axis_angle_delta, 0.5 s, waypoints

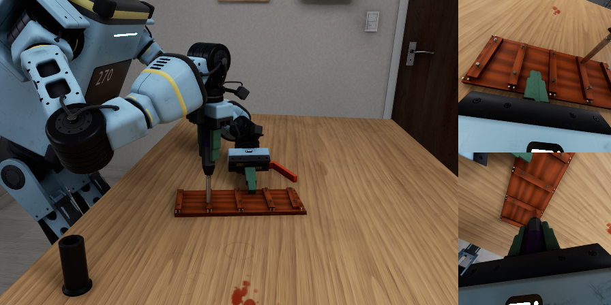R 436 -258 146, 0 0 -100, 75 -67 0, 30. L 532 -165 23, 17 -85 -50, -98 -19 -1, 0. Base. Camera 581 -1079 431, -11 94 -32, 99 12 1

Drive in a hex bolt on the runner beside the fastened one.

right position: 0.2 -0.1 0.1; rotation: 0.61 -0.79 0.04 0.3; gripper: 0.0
left position: -0.1 0.2 -1.6; rotation: 0.91 0.41 -0.05 2.1; gripper: 0.0
